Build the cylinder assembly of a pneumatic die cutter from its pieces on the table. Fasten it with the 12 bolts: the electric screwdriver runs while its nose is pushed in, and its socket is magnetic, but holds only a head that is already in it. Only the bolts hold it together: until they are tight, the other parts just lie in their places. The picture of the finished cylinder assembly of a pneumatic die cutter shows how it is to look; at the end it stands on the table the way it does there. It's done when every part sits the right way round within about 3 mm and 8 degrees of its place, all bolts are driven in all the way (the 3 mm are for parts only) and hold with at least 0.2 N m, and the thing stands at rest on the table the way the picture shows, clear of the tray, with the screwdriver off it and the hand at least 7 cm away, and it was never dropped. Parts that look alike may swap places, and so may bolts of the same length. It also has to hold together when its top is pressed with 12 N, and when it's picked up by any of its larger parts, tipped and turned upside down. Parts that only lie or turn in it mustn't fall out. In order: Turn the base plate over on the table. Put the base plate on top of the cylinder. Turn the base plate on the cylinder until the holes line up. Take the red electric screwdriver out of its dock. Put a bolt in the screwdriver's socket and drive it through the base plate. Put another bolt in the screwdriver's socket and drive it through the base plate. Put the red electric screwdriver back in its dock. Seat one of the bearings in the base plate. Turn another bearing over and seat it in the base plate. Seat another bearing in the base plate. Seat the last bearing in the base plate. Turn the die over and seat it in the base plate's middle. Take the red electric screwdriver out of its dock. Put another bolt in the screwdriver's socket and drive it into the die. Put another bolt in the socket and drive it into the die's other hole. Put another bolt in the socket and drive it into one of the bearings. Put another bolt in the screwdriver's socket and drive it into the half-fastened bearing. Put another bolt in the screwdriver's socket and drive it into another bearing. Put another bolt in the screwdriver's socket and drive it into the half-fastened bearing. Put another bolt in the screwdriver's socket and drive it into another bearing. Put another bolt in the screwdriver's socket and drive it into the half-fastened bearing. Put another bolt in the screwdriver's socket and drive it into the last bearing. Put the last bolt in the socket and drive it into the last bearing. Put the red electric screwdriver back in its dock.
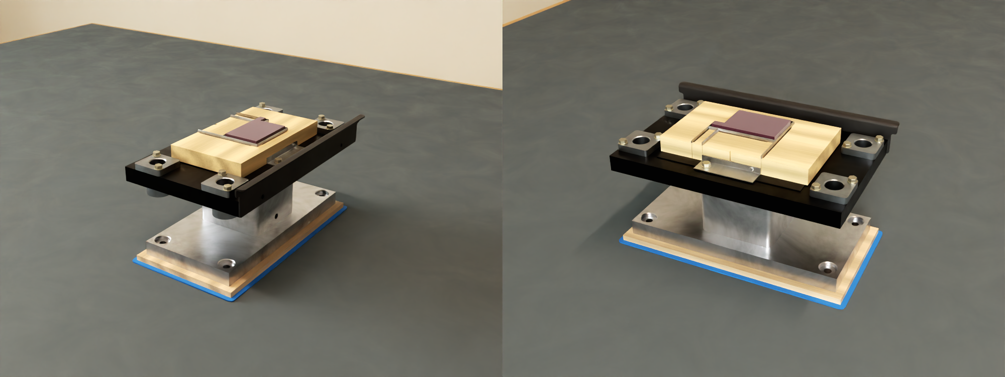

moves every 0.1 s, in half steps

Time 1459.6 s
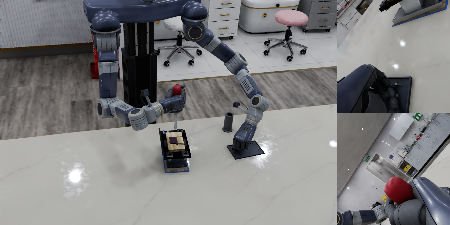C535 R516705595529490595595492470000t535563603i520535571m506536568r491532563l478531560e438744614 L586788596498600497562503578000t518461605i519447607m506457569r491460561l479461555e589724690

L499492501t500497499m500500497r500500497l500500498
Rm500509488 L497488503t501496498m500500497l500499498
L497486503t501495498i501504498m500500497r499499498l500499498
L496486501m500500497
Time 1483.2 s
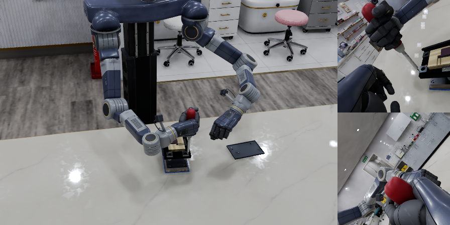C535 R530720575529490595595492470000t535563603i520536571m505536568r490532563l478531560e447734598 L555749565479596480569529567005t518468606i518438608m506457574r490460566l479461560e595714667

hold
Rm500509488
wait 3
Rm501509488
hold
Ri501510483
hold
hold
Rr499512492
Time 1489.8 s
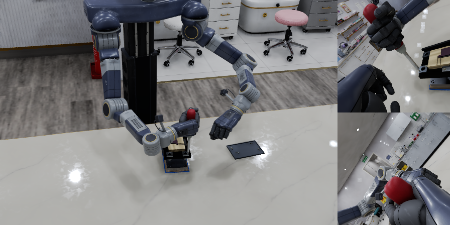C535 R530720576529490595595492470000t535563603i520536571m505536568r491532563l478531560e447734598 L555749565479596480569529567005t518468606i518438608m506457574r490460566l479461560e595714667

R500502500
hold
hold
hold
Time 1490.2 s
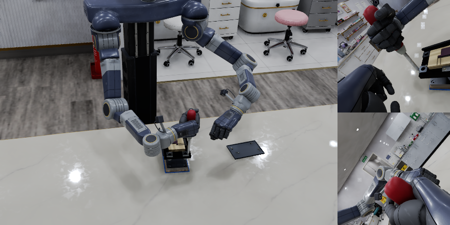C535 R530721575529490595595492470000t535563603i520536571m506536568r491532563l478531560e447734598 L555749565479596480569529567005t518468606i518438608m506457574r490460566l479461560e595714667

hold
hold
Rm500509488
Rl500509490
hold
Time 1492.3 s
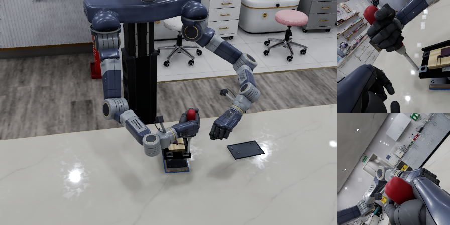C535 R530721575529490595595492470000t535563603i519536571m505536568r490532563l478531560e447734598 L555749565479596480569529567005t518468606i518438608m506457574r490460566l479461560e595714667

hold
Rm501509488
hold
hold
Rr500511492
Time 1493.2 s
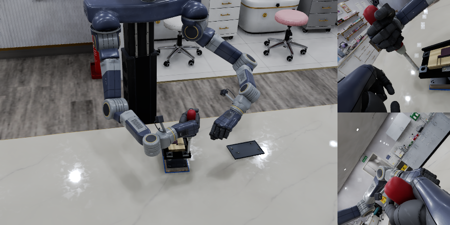C535 R530721575529490595595492470000t535563603i520536571m506536568r491532563l478531560e447734598 L555749565479596480569529567005t518468606i518438608m506457574r490460566l479461560e595714667

Rm500509488
hold
Rr499511491
hold
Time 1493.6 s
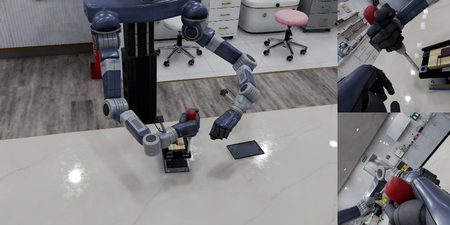C535 R530721575529490595595492470000t535563603i520536571m506536568r491532563l478531560e447734598 L555749565479596480569529567005t518468606i518438608m506457574r490460566l479461560e595714667

Rl500509488
Rr498511492
hold
hold
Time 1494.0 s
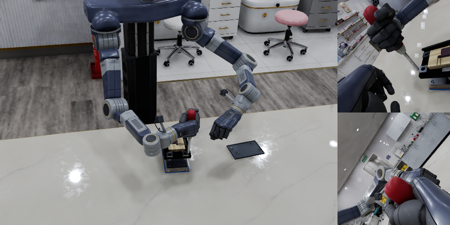C535 R530721575529490595595492470000t535563603i520536571m506536568r491532563l478531560e447734598 L555749565479596480569529567005t518468606i518438608m506457574r490460566l479461560e595714667

hold
hold
hold
hold
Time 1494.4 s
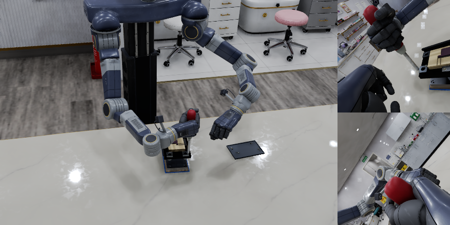C535 R530721575529490595595492470000t535563603i520536571m506536568r490532563l478531560e447734598 L555749565479596480569529567005t518468606i518438608m506457574r490460566l479461560e595714667

hold
hold
hold
Ri502509483
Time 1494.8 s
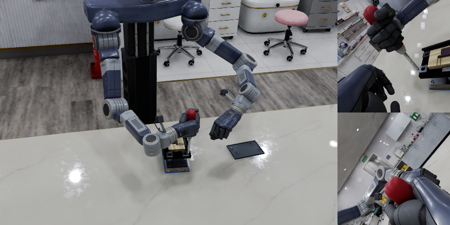C535 R530721575529490595595492470000t535563603i520536571m505536568r491532563l478531560e447734598 L555749565479596480569529567005t518468606i518438608m506457574r490460566l479461560e595714667

Rr499512492
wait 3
Rl501509489
Rm499509488
hold
hold
Rm500509488
Ri501510483
hold
hold
Rl500509489
hold
Rr499511491
Ri503509483
Rm501509488
hold
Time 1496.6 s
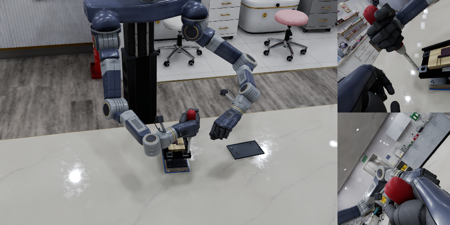C535 R530721575529490595595492470000t535563603i520535571m506536568r491532563l478531560e447734598 L555749565479596480569529567005t518468606i518438608m506457574r490460566l479461560e595714667

hold
hold
R499494501
R499492501
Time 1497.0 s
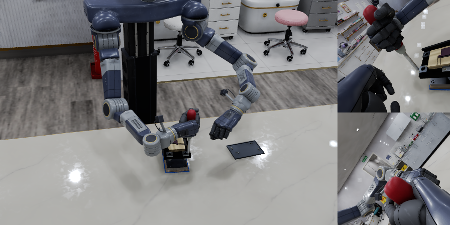C535 R530721575529490595595492470000t535563603i520535571m506536568r491532563l478531560e447734598 L555749565479596480569529567005t518468606i518438608m506457574r490460566l479461560e595714667

R499490501m500509488r499512492
R499488501i502510484
hold
hold
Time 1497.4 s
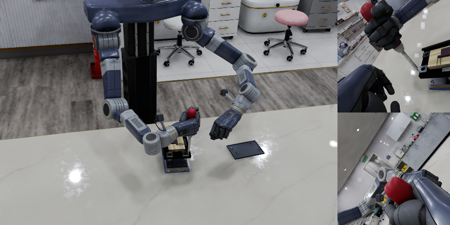C535 R531719575529490595595492470000t535563603i520536571m506536568r491532563l478531560e447734598 L555749565479596480569529567005t518468606i518438608m506457574r490460566l479461560e595714667

hold
hold
hold
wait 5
R497496503
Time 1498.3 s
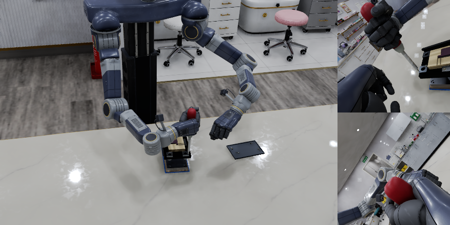C535 R531719575529490595595492470000t535563603i520536571m506536568r491532563l478531560e447734598 L555749565479596480569529567005t518468606i518438608m506457574r490460566l479461560e595714667

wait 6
Rm499509488
hold
hold
hold
hold
Rm500509488
hold
hold
hold
Rm501509488
hold
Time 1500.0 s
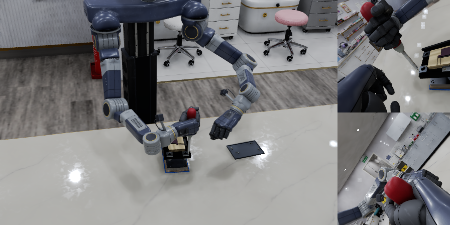C535 R530719575529490595595492470000t535563603i520536571m506536568r491532563l478531560e447734598 L555749565479596480569529567005t518468606i518438608m506457574r490460566l479461560e595714667

hold
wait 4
Ri501510484
hold
hold
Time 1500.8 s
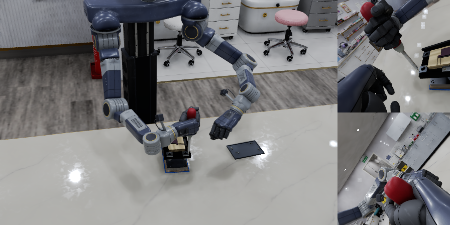C535 R530719575529490595595492470000t535563603i520536571m506536568r491532563l478531560e447734598 L555749565479596480569529567005t518468606i518438608m506457574r490460566l479461560e595714667

Rm500509488
hold
Ri503510484
hold
hold
hold
hold
hold
hold
hold
hold
Rm499509489
hold
hold
hold
hold
Rm500509488
hold
hold
hold
Rm501509488
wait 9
Rm500509488
hold
hold
Rr498511491
hold
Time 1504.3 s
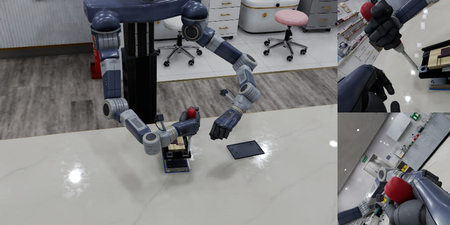C535 R530719575529490595595492470000t535563603i520535571m506536568r490532563l478531560e447734598 L555749565479596480569529567005t518468606i518438608m506457574r490460566l479461560e595714667

R497500503
R497502503
R496502501
R497502503
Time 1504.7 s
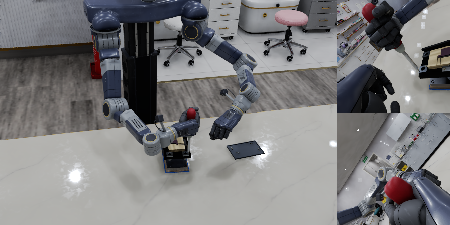C535 R530720575529490595595492470000t535563603i520535571m506536568r490532563l478531560e447734598 L555749565479596480569529567005t518468606i518438608m506457574r490460566l479461560e595714667

R499502501
R499502504r499512492
R500500503
hold
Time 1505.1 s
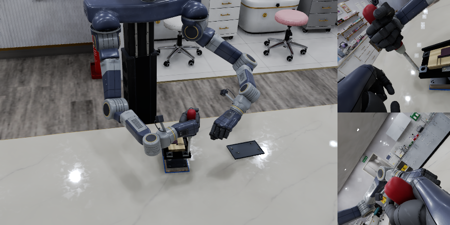C535 R531720575529490595595492470000t535563603i520536571m506536568r491532563l478531560e447734598 L555749565479596480569529567005t518468606i518438608m506457574r490460566l479461560e595714667

R500500503
R499500504
R497500506
R496500504l501509490
R493500501m499509488
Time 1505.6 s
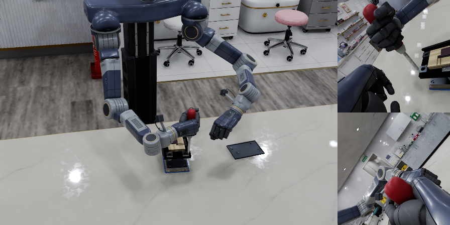C535 R530720576529490595595492470000t535563603i520536571m506536568r491532563l478531560e447734598 L555749565479596480569529567005t518468606i518438608m506457574r490460566l479461560e595714667

R493498499
Rr499511492
hold
R500498500m500509488
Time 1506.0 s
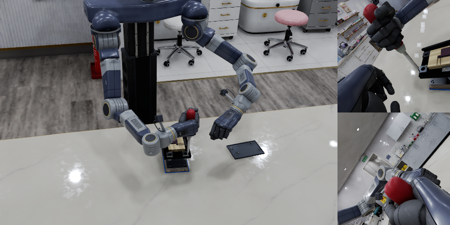C535 R530720575529490595595492470000t535563603i520536571m505536568r491532563l478532560e447734598 L555749565479596480569529567005t518468606i518438608m506457574r490460566l479461560e595714667

R503498500l500509489
R503498503
R500498506i501510484
R499496507
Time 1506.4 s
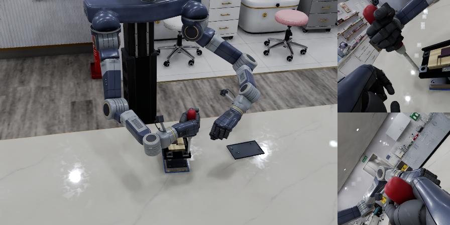C535 R531721575529490595595492470000t535563603i519536571m505536568r491532563l478532560e447734598 L555749565479596480569529567005t518468606i518438608m506457574r490460566l479461560e595714667

R497496506m501509488
R496498504
R496498504
R494498503i503510484
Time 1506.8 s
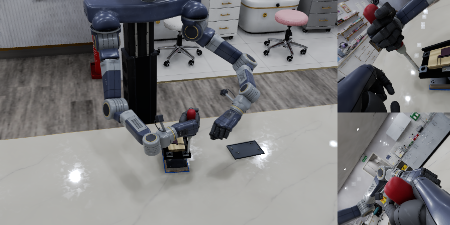C535 R530721576529490595595492470000t535563603i519536571m506536568r491532563l478532560e447734598 L555749565479596480569529567005t518468606i518438608m506457574r490460566l479461560e595714667

hold
R497498503r500511491
R499500501
hold
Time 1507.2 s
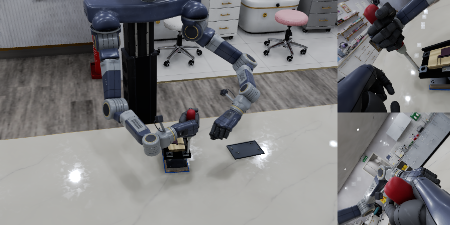C535 R530721576529490595595492470000t535563603i520536571m506536568r491532563l478532560e447734598 L555749565479596480569529567005t518468606i518438608m506457574r490460566l479461560e595714667

hold
hold
Rm500509488r499511492
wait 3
Rr498511492
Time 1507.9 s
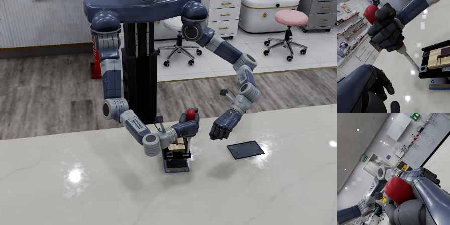C535 R530721576529490595595492470000t535563603i520536571m506536568r491532563l478532560e447734598 L555749565479596480569529567005t518468606i518438608m506457574r490460566l479461560e595714667

hold
hold
hold
hold
hold
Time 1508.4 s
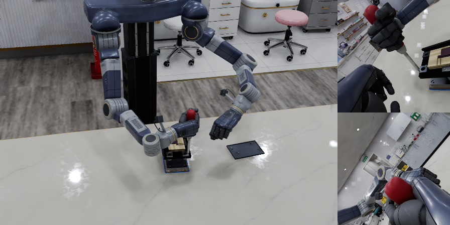C535 R530721576529490595595492470000t535563603i520536571m506536568r491532563l478532560e447734598 L555749565479596480569529567005t518468606i518438608m506457574r490460566l479461560e595714667

Rl500508488
hold
hold
hold
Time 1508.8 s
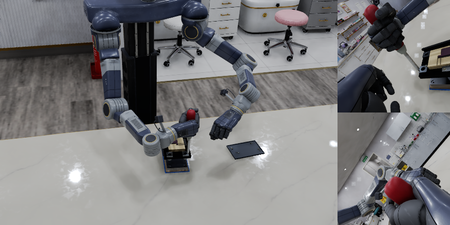C535 R530721576529490595595492470000t535563603i520536571m506536568r491532563l478531560e447734598 L555749565479596480569529567005t518468606i518438608m506457574r490460566l479461560e595714667

hold
hold
hold
Rm499509488r499511491
hold
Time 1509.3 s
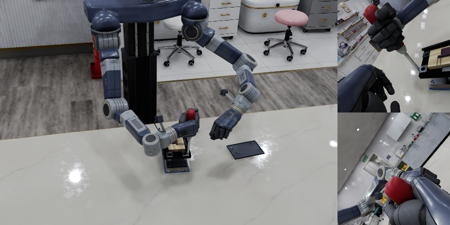C535 R530721576529490595595492470000t535563603i520536571m505536568r491532563l478531560e447734598 L555749565479596480569529567005t518468606i518438608m506457574r490460566l479461560e595714667

hold
hold
Rl501509489
Rm500509488
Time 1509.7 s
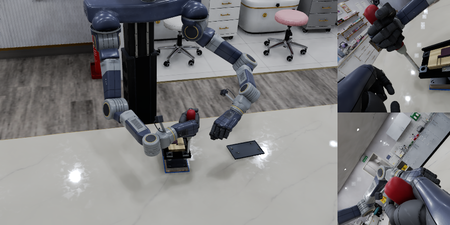C535 R530721576529490595595492470000t535563603i520536571m505536568r491532563l478531560e447734598 L555749565479596480569529567005t518468606i518438608m506457574r490460566l479461560e595714667

hold
hold
Rm501509488r500512492
Ri502509483
hold
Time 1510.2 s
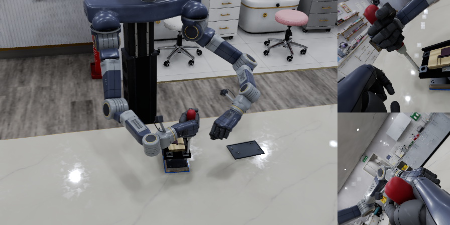C535 R530721576529490595595492470000t535563603i520536571m506536568r491532563l478531560e447734598 L555749565479596480569529567005t518468606i518438608m506457574r490460566l479461560e595714667

hold
hold
Rr499512492
hold
hold
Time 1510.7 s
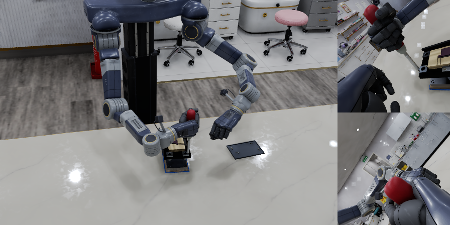C535 R530721576529490595595492470000t535563603i520535571m506536568r491533563l478531560e447734598 L555749565479596480569529567005t518468606i518438608m506457574r490460566l479461560e595714667

Rr498511492
hold
hold
hold
Rm500509489
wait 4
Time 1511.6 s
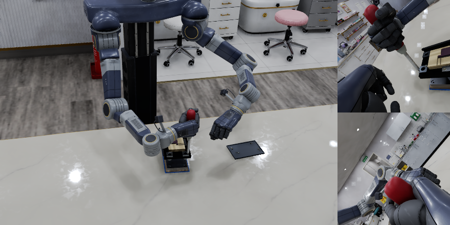C535 R530721576529490595595492470000t535563603i520535571m506536568r491532563l478531560e447734598 L555749565479596480569529567005t518468606i518438608m506457574r490460566l479461560e595714667

hold
hold
hold
Rl500509490
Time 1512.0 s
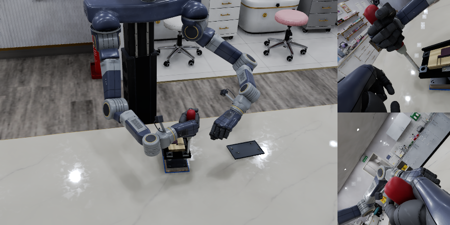C535 R530721576529490595595492470000t535563603i520535571m506536568r491532563l478531560e447734598 L555749565479596480569529567005t518468606i518438608m506457574r490460566l479461560e595714667

hold
hold
Rm499509488
hold
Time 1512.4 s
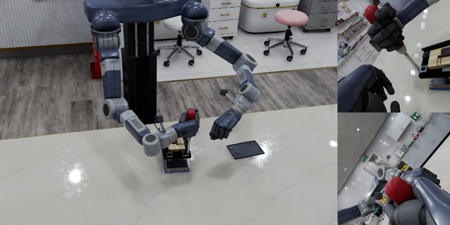C535 R530721576529490595595492470000t535563603i520535571m505536568r491532563l478531560e447734598 L555749565479596480569529567005t518468606i518438608m506457574r490460566l479461560e595714667

Rl500509489
Rm500509488
hold
hold
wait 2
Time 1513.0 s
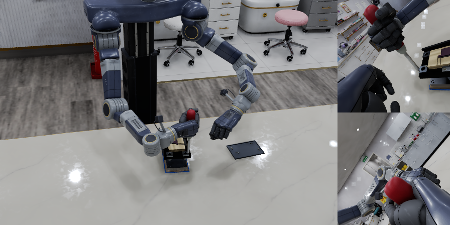C535 R530721576529490595595492470000t535563603i520535571m505536568r491532563l478531560e447734598 L555749565479596480569529567005t518468606i518438608m506457574r490460566l479461560e595714667

Rr500511491
Rm501509488
hold
hold
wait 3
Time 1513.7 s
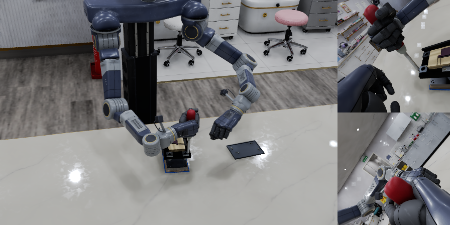C535 R530721576529490595595492470000t535563603i520535571m506536568r491532563l478531560e447734598 L555749565479596480569529567005t518468606i518438608m506457574r490460566l479461560e595714667

Rr499512492
Ri501510484m500509488
hold
Rr498511492
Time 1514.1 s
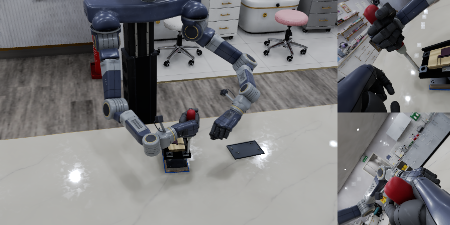C535 R530721576529490595595492470000t535563603i519536571m506536568r491533563l478531560e447734598 L555749565479596480569529567005t518468606i518438608m506457574r490460566l479461560e595714667

R500500503
Rl501509488
R499502501
Ri503509484
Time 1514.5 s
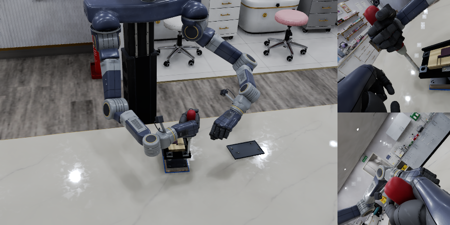C535 R530722575529490595595492470000t535563603i519536571m506536568r491532563l478531560e447734598 L555749565479596480569529567005t518468606i518438608m506457574r490460566l479461560e595714667

R499500501
R499500501
hold
hold
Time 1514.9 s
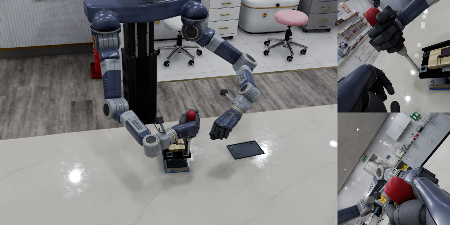C535 R530722575529490595595492470000t535563603i520536571m506536568r491532563l478531560e447734598 L555749565479596480569529567005t518468606i518438608m506457574r490460566l479461560e595714667

hold
R499500504
Rr499511491l500509489
R496498504
hold
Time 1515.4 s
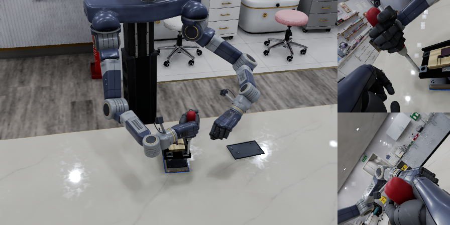C535 R530722575529490595595492470000t535563603i520536571m506536568r491532563l478531560e447734598 L555749565479596480569529567005t518468606i518438608m506457574r490460566l479461560e595714667

hold
R496498501
R497498500
hold
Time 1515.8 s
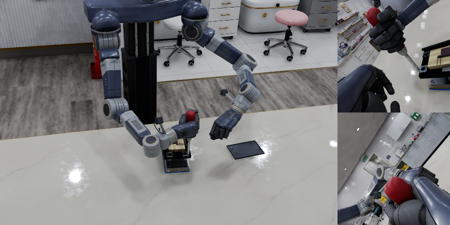C535 R530722575529490595595492471000t535563603i520536571m506536568r491532563l478531560e447734598 L555749565479596480569529567005t518468606i518438608m506457574r490460566l479461560e595714667

R500498503
Rr499512492
R499500504
hold
hold
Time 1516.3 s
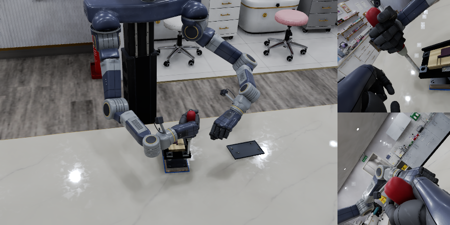C535 R530722576529491595595492470000t535563603i520536571m506536568r491532563l478531560e447734598 L555749565479596480569529567005t518468606i518438608m506457574r490460566l479461560e595714667

hold
hold
hold
hold
hold
hold
hold
Rm499509488
hold
hold
Rm500509488
Ri501510483
hold
hold
hold
hold
hold
Ri503509483
Rm501509488
hold
hold
hold
hold
hold
Rm500509488
hold
Ri502510484
hold
hold
hold
hold
hold
hold
hold
hold
hold
hold
Rm499509488r499511491
hold
hold
hold
Rm500509488
hold
hold
hold
hold
hold
Rm501509488
Rr499512492
hold
hold
hold
hold
Rm500509488
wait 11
Rm499509488
hold
hold
R497500503
R497504503
R497508503i501510483m500509488
R499510504
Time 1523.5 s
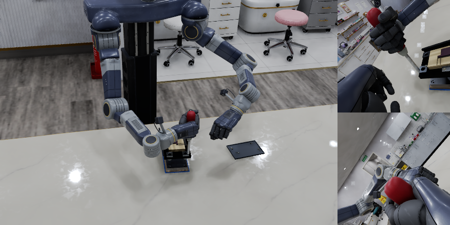C535 R530723576529491595595492470000t535563603i520535571m505536568r491532563l478531560e447734598 L555749565479596480569529567005t518468606i518438608m506457574r490460566l479461560e595714667

R500510503
R500510503 L499500501
R500510503r498511491
R499510501i503510484m500509488
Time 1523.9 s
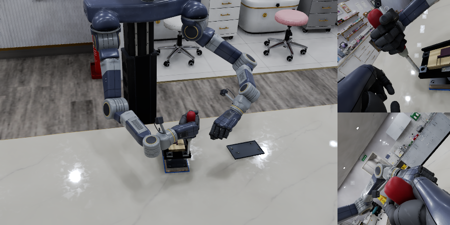C535 R530724576529492595595491470000t535563603i519536571m505536568r491532563l478531560e447734598 L555749565479596480569529567005t518468606i518438608m506457574r490460566l479461560e595714667

R499512501
hold
hold
hold
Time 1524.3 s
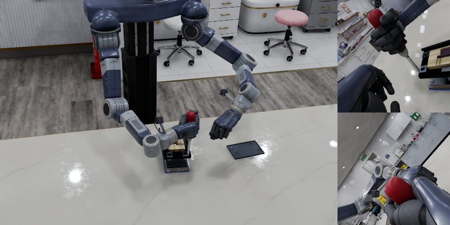C535 R530724576529492595595491470000t535563603i520535571m505536568r490532563l478531560e447734598 L555749565479596480569529567005t518468606i518438608m506457574r490460566l479461560e595714667

hold
Rr499512492e518506513
Rm501509488 L501498499t500497500i500503500
R499512501 L510494493503494506500t501496498i501505498m500500499r500500499l500500499
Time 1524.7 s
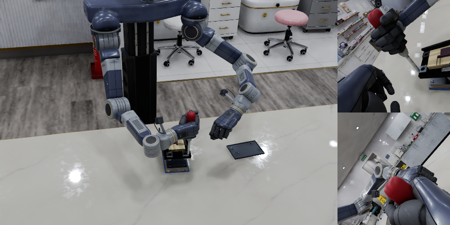C535 R530724576529492595595491470000t535563603i520535571m506536568r491532563l478531560e449735600 L555749565479596480569529567004t518467606i518439608m506457574r490460566l479461560e595714667

L520488483507484510500t501490496i502510495m500500497r500500497l501500497
L535482470511472517500t502485492i503514491
Rm500509488 L552476459516462524500t501487493m500500497r500500497l501500497e506482483
L568472449518454530500t501491496i501507497m500500497r500500497l501500497
